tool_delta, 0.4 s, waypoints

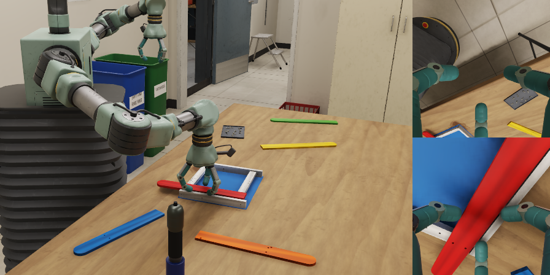R 2 632 1298, 1 100 2, -31 2 -95, 55, tips 0 -36 137, 31 18 137, -30 18 137. L -207 371 2000, 0 100 0, 35 0 94, 64, tips 0 40 142, 35 -20 142, -35 -20 142. Base. Camera 1421, 1 34 94, 100 -2 0

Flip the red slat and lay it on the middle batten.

R500501481500500500520t500496504i510505508m490505508 L499500500500500500499t500500500i500500500m500500499 B500500500
